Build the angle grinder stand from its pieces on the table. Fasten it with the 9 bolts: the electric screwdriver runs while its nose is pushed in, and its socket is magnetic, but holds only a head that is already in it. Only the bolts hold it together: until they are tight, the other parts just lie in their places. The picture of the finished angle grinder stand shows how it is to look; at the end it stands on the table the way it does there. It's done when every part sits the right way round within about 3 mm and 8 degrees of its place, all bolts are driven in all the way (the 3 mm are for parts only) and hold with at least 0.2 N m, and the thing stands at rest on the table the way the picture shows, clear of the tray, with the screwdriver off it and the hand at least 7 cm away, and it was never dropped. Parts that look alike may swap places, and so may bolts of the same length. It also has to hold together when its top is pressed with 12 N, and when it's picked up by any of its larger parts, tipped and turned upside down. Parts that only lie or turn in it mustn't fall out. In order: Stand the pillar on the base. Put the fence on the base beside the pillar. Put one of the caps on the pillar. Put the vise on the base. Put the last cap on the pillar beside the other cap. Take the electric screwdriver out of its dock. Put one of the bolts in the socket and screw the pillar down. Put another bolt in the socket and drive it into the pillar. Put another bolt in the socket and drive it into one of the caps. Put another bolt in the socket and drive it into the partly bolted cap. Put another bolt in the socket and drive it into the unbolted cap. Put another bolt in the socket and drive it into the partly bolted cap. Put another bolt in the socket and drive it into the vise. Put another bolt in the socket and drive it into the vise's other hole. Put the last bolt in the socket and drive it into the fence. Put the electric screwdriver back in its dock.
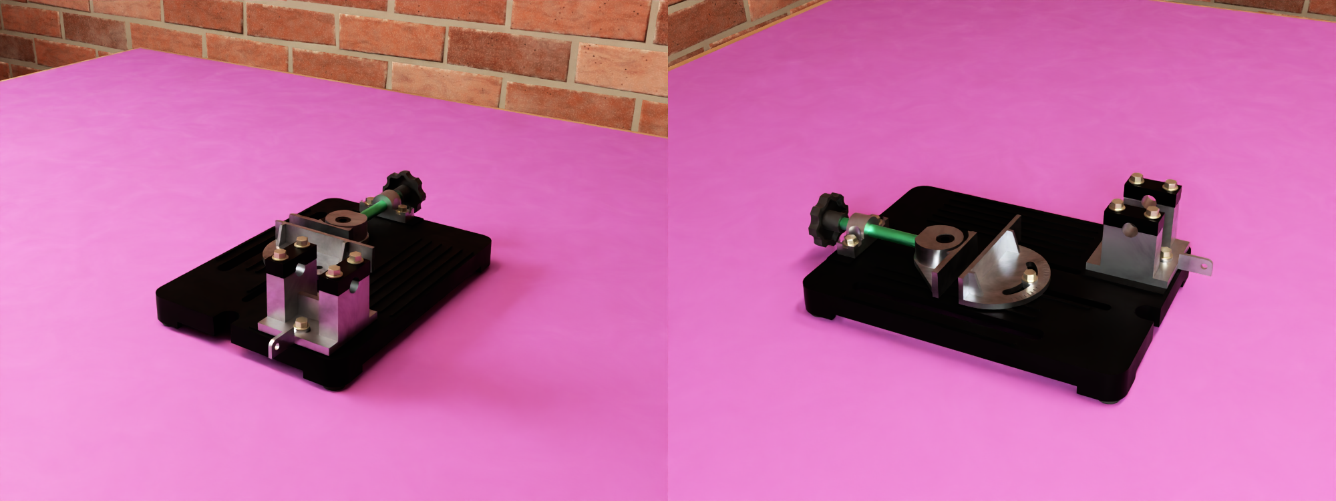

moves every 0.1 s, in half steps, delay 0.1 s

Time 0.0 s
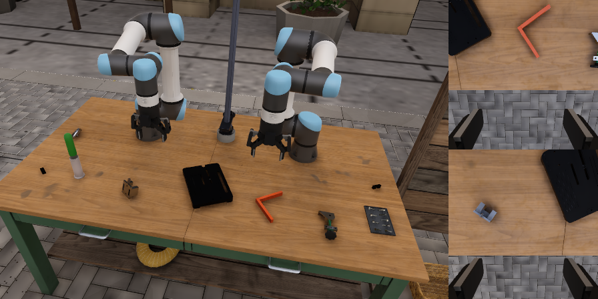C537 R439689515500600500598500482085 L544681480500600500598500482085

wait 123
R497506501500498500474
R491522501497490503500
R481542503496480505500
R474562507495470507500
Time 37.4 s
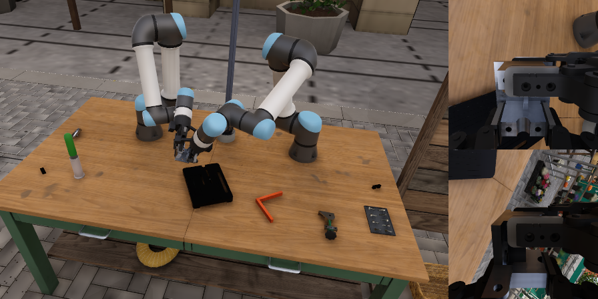C537 R461714528496547412537419455040 L472718530463582545504453588039

R500500500501500498513
hold
hold
hold
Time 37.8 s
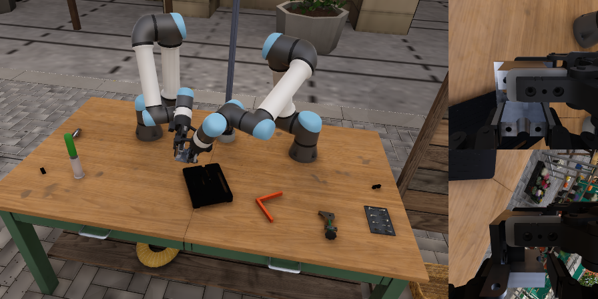C537 R461714528496547412537418455053 L472718530463582544504453588039

hold
R499498502
R501496509
R501492518
R501484529
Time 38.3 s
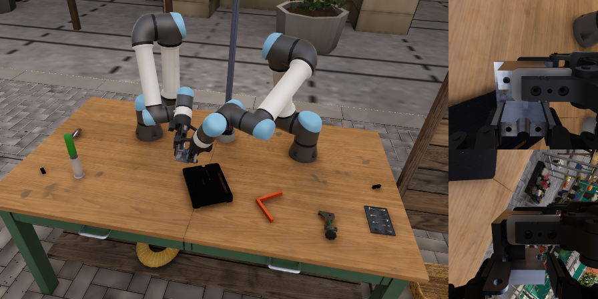C537 R461713530496547412537418455053 L472718530463582545504453588039

R500476543502500501500
R492472562511498504500
R480474572526498506500 L501502503
R452492571542496508500 L501508509497498497500
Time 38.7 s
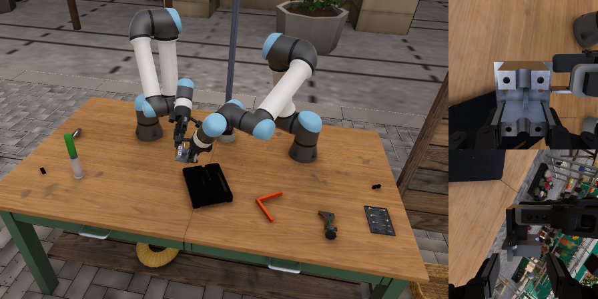C537 R459708542496554416539423449053 L472718531463582545504453588039

R427508568554494511500 L502514516494496493500
R422518561560494511500 L506520524491494490500
R419520556563494510465 L508526529488494487500
R419524551563492508500 L509532536485494483500
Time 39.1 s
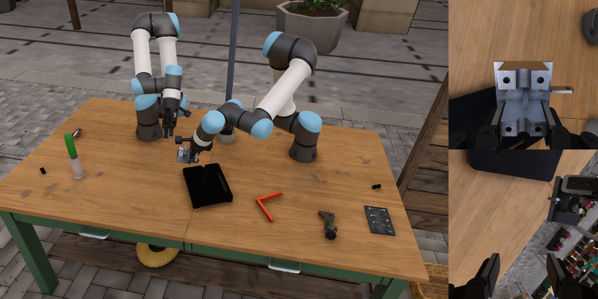C537 R443711555494582444547452426050 L473723535468587538497459591039

R416528548564492506500 L510538540482492480500
R410530546562492508500 L510542545479490477500
R407528543560490507500 L510544545477490476500
R406528542558490506500 L508546544477490478500
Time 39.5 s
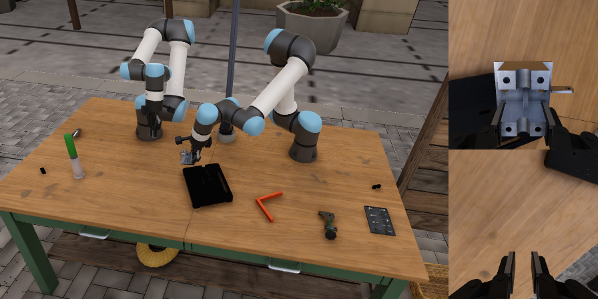C537 R424717566493598483554490417018 L476732545481595523485474595039

R405530544554490505500 L507548542478490480500
R402532545548488504500 L507550537478490480500
R402530545542486504500 L508548529481492482500
R402528545537486504500 L505546519484492485500
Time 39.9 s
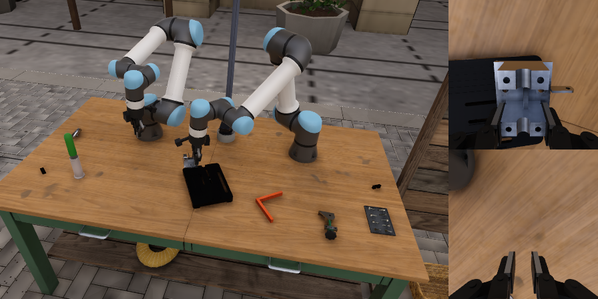C537 R404723576492598516561518423018 L477743552495600507476492597039

R402526545535486505500 L502540512487494488500
R404528546531486504500 L502530505491496494500
R404530546529486503500 L502520501
R400532544525486503500 L502510501498500499500
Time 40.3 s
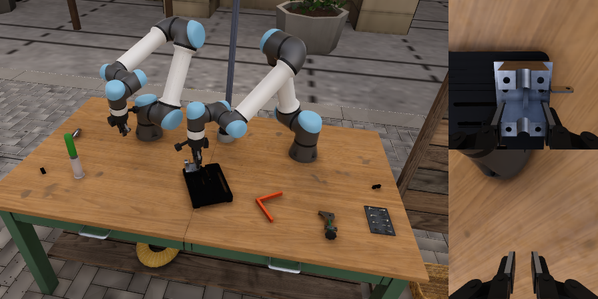C537 R386729585489593535568532434018 L478749554500600501472499596039

R401532542522484504500 L500502500
R401530542520484504500
R402526540520484504500
R401526542518482503500
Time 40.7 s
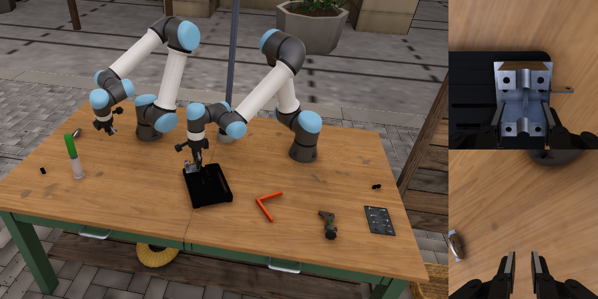C537 R365735594485587547574541447018 L478750554500600500472500596039

R401526542516482504500
R401530542516482504500
R404532541515482506500
R404532541515482506500
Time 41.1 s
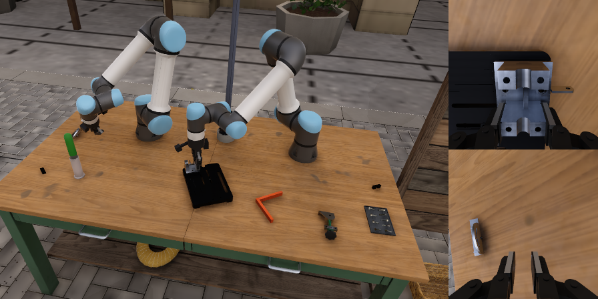C537 R342741605478581555580547463018 L478750554500600500472500596039

R406532542513480505500
R411530540513480505500
R420526533510482506500
R438520525508486507500
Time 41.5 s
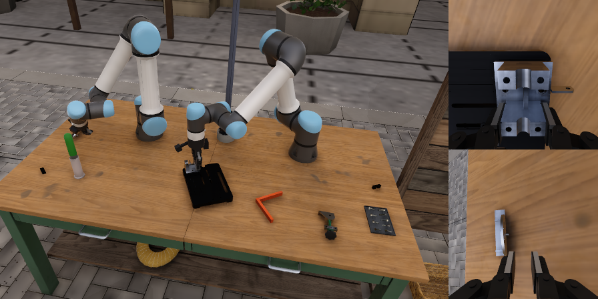C537 R323747614470576558583550477018 L478750554500600500472500596039

R458514518506490507500
R479508509505494504500
hold
hold
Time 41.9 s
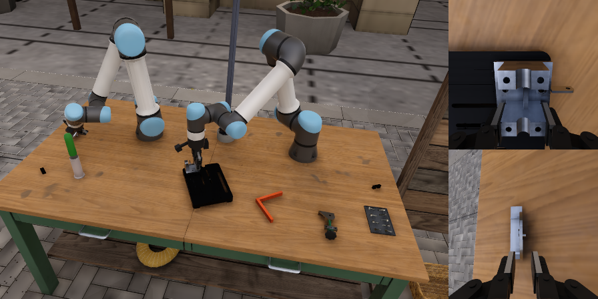C537 R317749616466574558583552482018 L478750554500600500472500596039

hold
hold
hold
hold
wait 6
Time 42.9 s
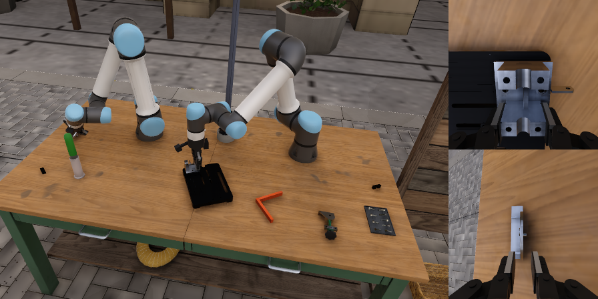C537 R317749616465573559583553482018 L478750554500600500472500596039

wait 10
L500502500
L502506501
L501508503
L501510503
L499510502
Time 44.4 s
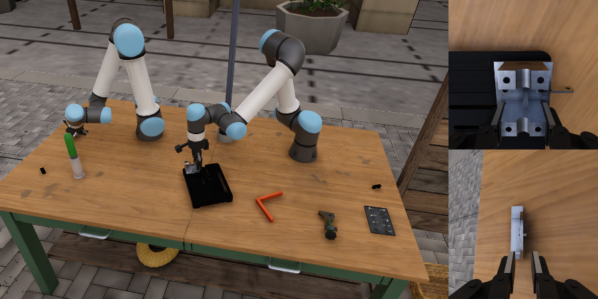C537 R317749616465573559583553482018 L478752554500600500472500596039

L500510500
L500510500
L501512503
hold
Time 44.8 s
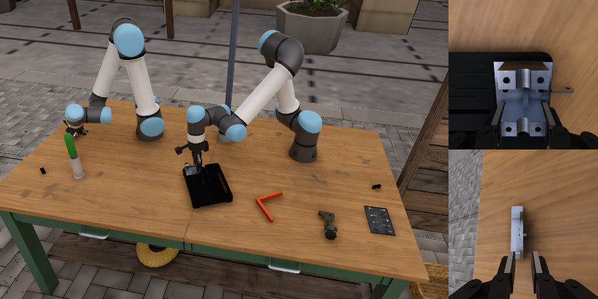C537 R317749616465573559583553482018 L478754554500600500472500596039

L500500500
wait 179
R499502502 L502500501
R495508507
R489516511
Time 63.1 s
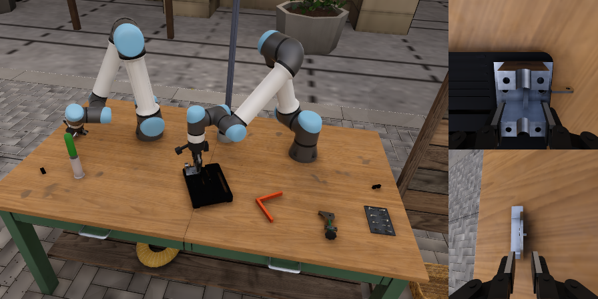C537 R317750616465573559583553482018 L478754554500600500472500596039

R484526517500498500500
R483530521
R483530521
R485524520
